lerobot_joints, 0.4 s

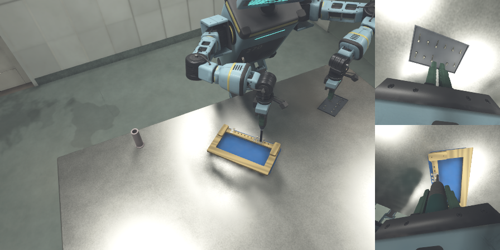R joints 136 42 -101 90 101 -88 0, 566 -249 191, 1 0 -100, 73 -69 1, 36. L joints 130 46 -115 116 83 -69 103, 469 209 51, 8 0 -100, 52 -85 5, 8. Torso joints 362. Base. Camera 1320 -745 1197, -65 14 -75, 33 93 -12
{"right_j1.pos": 135.6, "right_j2.pos": 42.2, "right_j3.pos": -101.2, "right_j4.pos": 90.0, "right_j5.pos": 101.3, "right_j6.pos": -88.4, "right_j7.pos": 0.2, "right_grip.pos": 33, "left_j1.pos": 129.7, "left_j2.pos": 45.5, "left_j3.pos": -115.2, "left_j4.pos": 116.2, "left_j5.pos": 83.2, "left_j6.pos": -68.8, "left_j7.pos": 102.8, "left_grip.pos": 7, "t1.pos": 362.2, "forward.pos": 0.0, "left.pos": 0.0, "turn_left.pos": 0.0}

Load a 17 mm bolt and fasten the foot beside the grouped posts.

{"right_j1.pos": 138.5, "right_j2.pos": 42.1, "right_j3.pos": -103.6, "right_j4.pos": 90.2, "right_j5.pos": 103.2, "right_j6.pos": -87.6, "right_j7.pos": 0.1, "right_grip.pos": 0, "left_j1.pos": 130.7, "left_j2.pos": 45.1, "left_j3.pos": -119.0, "left_j4.pos": 116.8, "left_j5.pos": 79.2, "left_j6.pos": -68.8, "left_j7.pos": 103.5, "left_grip.pos": 8, "t1.pos": 355.4, "forward.pos": -0.1, "left.pos": -0.2, "turn_left.pos": 0.0}
